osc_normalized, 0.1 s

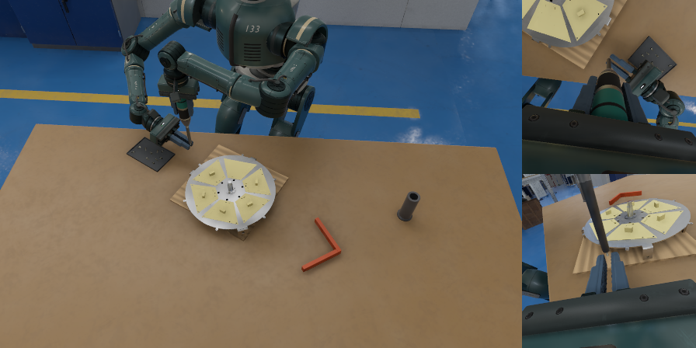R 403 -21 72, -8 97 -24, 100 8 0, 9. L 404 -8 239, 0 0 -100, 42 -91 0, 36. Base. Camera 1065 728 1173, -50 -34 -80, -56 83 0

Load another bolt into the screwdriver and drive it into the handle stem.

[0.005, -0.027, 0.003, -0.016, -0.027, 0.007, 0.83, 0.002, 0.020, 0.015, 0.000, 0.000, 0.000, 0.59, 0.000, 0.000, 0.000]
